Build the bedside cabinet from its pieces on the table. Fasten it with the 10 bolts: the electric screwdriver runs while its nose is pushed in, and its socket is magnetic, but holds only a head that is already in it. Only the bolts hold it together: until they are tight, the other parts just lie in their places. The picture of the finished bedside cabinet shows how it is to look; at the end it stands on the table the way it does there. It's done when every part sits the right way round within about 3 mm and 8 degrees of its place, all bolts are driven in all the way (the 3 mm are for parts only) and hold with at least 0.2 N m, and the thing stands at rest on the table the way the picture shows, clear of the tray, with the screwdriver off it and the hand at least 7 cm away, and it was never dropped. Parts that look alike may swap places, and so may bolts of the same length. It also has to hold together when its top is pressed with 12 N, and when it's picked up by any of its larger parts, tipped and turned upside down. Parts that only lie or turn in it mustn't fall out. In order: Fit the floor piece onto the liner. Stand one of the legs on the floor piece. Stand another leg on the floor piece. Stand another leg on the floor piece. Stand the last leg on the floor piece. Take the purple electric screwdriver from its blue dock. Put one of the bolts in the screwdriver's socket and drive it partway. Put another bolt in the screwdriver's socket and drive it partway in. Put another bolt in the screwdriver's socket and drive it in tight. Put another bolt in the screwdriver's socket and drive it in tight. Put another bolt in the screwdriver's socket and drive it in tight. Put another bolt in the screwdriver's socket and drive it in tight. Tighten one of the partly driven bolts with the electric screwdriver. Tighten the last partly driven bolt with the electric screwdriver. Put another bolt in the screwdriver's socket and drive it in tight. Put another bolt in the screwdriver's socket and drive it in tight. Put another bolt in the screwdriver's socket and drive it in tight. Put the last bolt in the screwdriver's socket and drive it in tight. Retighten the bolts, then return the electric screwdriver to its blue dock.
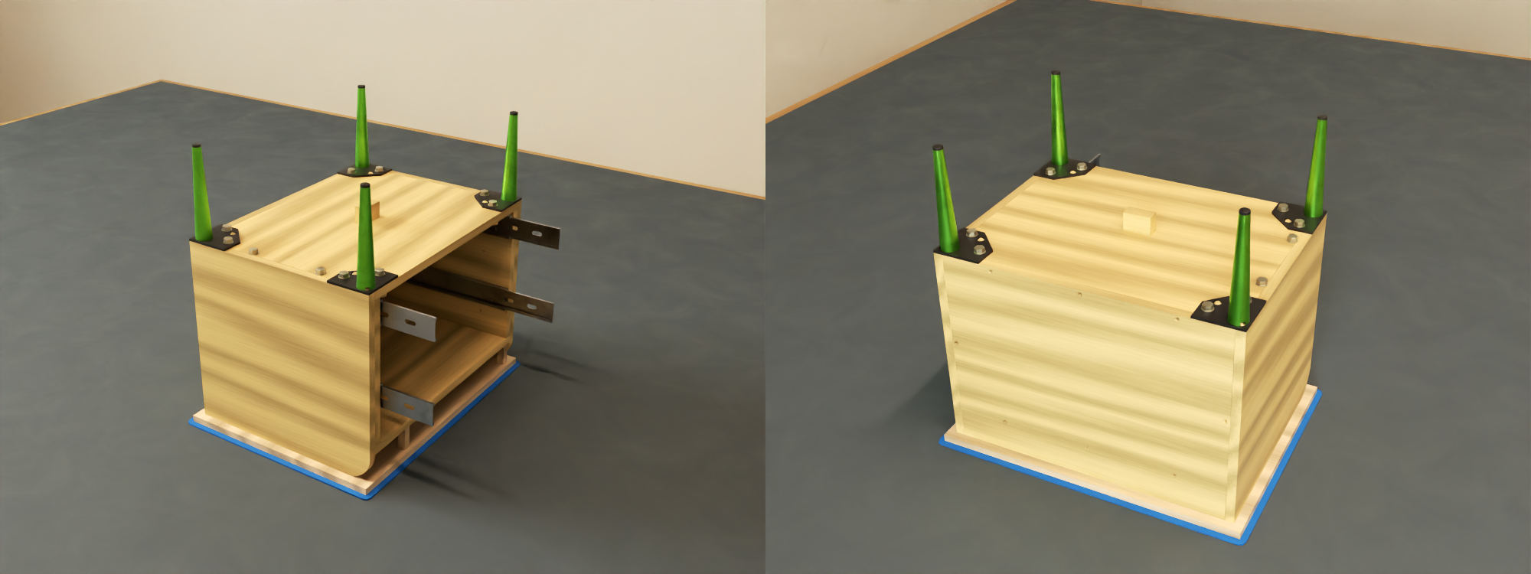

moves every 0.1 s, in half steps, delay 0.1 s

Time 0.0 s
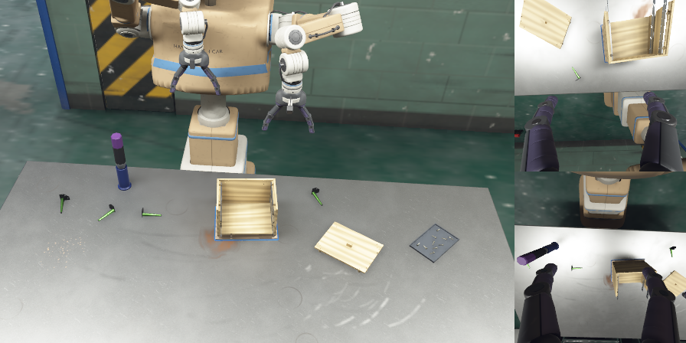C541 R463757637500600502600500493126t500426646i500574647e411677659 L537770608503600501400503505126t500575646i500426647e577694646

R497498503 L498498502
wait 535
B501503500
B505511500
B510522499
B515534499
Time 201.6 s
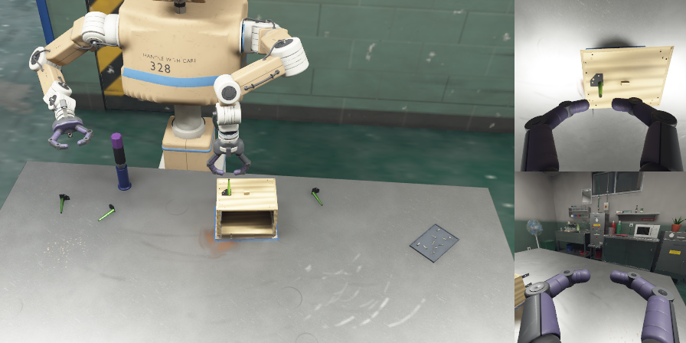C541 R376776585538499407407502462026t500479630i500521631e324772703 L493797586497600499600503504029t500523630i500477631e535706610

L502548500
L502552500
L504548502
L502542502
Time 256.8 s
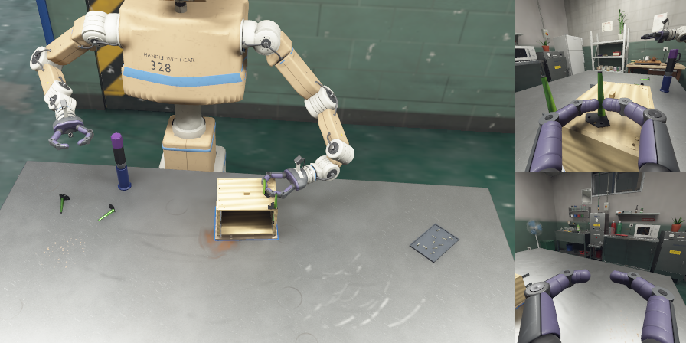C541 R376776585538499407407502462026t500479630i500521631e324771703 L520809584412501452452500588003t500511630i500491631e569779661

hold
hold
L500498502
hold
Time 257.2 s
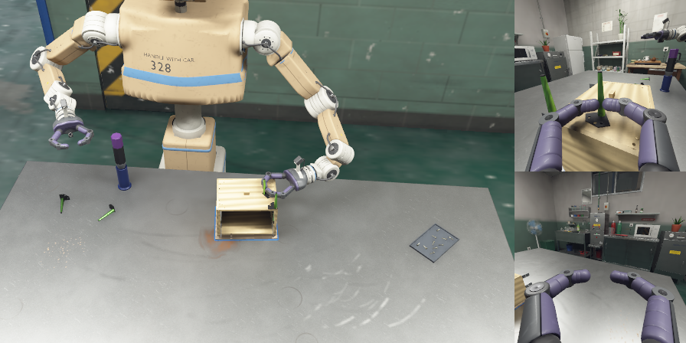C541 R376776585538499407407502462026t500479630i500521631e324771703 L520809584412501452452500588003t500511630i500491631e569779661

hold
L502500502
hold
hold
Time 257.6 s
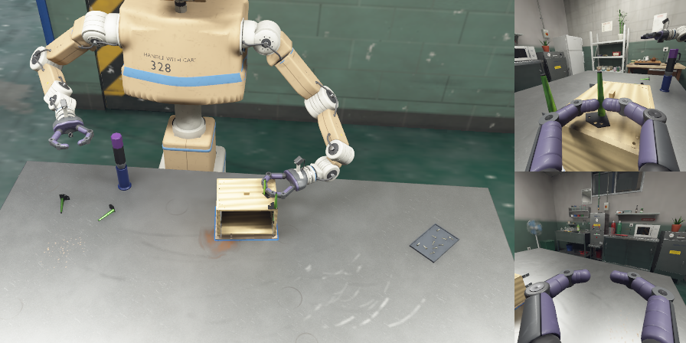C541 R376776585538499407407502462026t500479630i500521631e324771703 L520810584412501453453500588003t500511630i500491631e569779660

hold
Lt500496497
hold
hold
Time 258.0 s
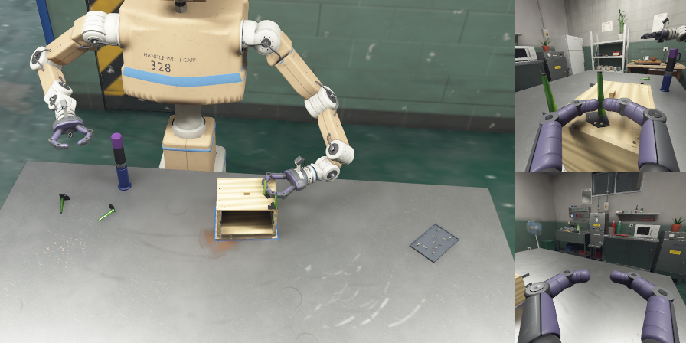C541 R376776585538499407407502462026t500479630i500521631e324771703 L520810584412501453453500588003t500511630i500491631e569779660

Li500506496
hold
hold
hold
hold
hold
hold
hold
hold
hold
hold
hold
hold
hold
Li500506497
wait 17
Lt500497498i500505497
Lt500499499i500502499
Lt500501500i500499500
Lt500503500i500497500
L500498504t500505500i500495500
Lt500508500i500490500
hold
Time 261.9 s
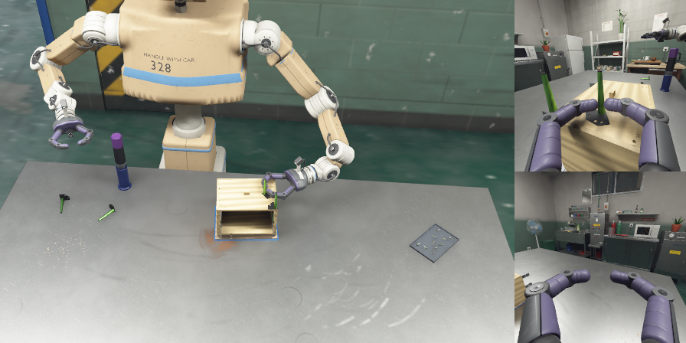C541 R376776585538499407407502462026t500479630i500521631e324771703 L520810584412501452452500588009t500514630i500489631e569779660

hold
hold
hold
hold
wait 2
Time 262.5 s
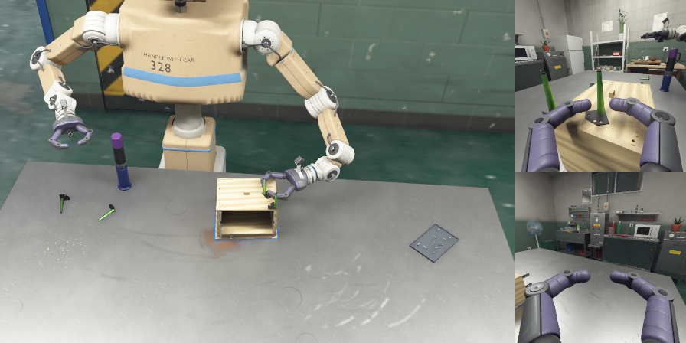C541 R376776585538499407407502462026t500479630i500521631e324771703 L520810584412501453453500588024t500521630i500480631e569779660

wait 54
L500496502i500499500
L500478500
L502456500t500501500i500499500
L504436504
L508426508i500499500
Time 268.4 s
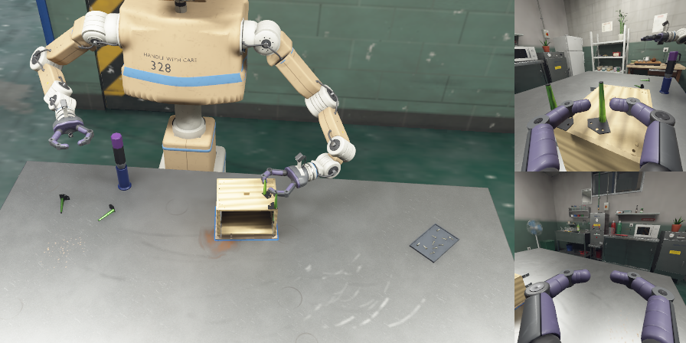C541 R376776585538499407408502462026t500479630i500521631e324771703 L520805584412501452452500588025t500521630i500479631e570779662

L511432509496500496500
L513444509491500488500t500501500i500499500
L510462507483502477500i500499500
L504476504476506467500t500502500i500498500
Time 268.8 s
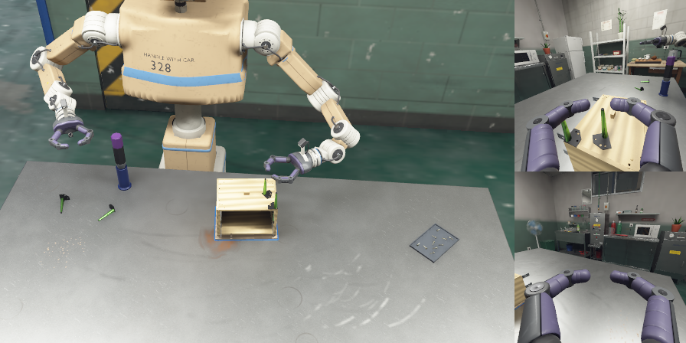C541 R376776585538499407408502462026t500479630i500521631e324771703 L523792585412505452452506588027t500522630i500479631e572778669

L500484502467508454500
L500486502463512444500
L500484504458516438500
L498484502458520438500
